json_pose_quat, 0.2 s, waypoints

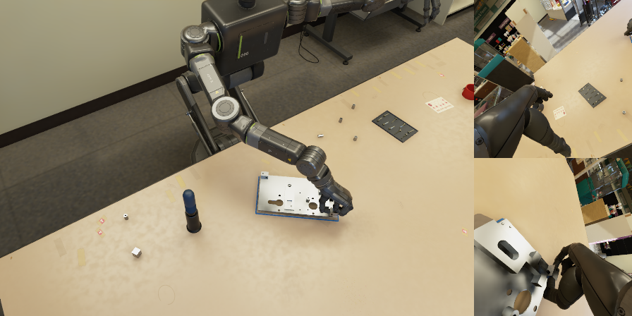R 761 -133 23, 25 -25 -94, 62 78 -4, 10, tips 18 29 107, 18 64 108, 7 45 63, -10 43 56, -22 41 51. L 415 469 367, 0 0 -100, -100 0 0, 96, tips 15 12 123, 21 -106 124, 4 -106 125, -13 -107 122, -28 -104 102. Base. Camera 1122 -729 1057, -54 35 -77, 54 84 0
{"right": {"position": [0.761, -0.133, 0.023], "rotation": [0.163, 0.322, 0.930, -0.077], "gripper": 0.010, "thumb": [0.018, 0.029, 0.107], "index": [0.018, 0.064, 0.108], "middle": [0.007, 0.045, 0.063], "ring": [-0.010, 0.043, 0.056], "little": [-0.022, 0.041, 0.051]}, "left": {"position": [0.415, 0.469, 0.367], "rotation": [0.002, 0.707, -0.707, 0.000], "gripper": 0.096, "thumb": [0.015, 0.012, 0.123], "index": [0.021, -0.106, 0.124], "middle": [0.004, -0.106, 0.125], "ring": [-0.013, -0.107, 0.122], "little": [-0.028, -0.104, 0.102]}, "base": [0.000, 0.000, 0.000]}

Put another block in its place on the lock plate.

{"right": {"position": [0.761, -0.133, 0.021], "gripper": 0.000, "thumb": [0.017, 0.036, 0.103], "index": [0.019, 0.055, 0.104], "little": [-0.021, 0.041, 0.051]}, "left": {"position": [0.415, 0.469, 0.368]}}
